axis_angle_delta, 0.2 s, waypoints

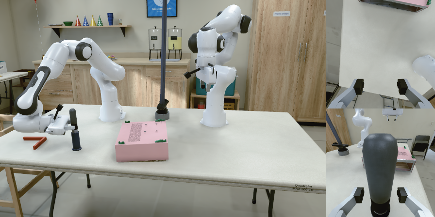R 559 -368 139, -33 94 -9, 94 33 0, 59. L 449 299 331, 0 0 -100, -94 -34 0, 60. Camera 1748 316 617, -94 -17 -29, -17 99 -1

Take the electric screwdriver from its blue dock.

right position: 0.0 0.0 0.0; rotation: -0.88 0.18 0.44 0.3; gripper: 1.4
left position: 0.0 0.0 -0.1
